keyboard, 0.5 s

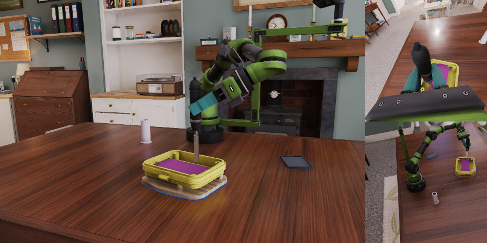R 32 117 749, -84 51 18, 20 0 98, 30. Camera 343, 0 20 98, 100 2 0

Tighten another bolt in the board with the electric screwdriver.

> d11 f17 s16 x29
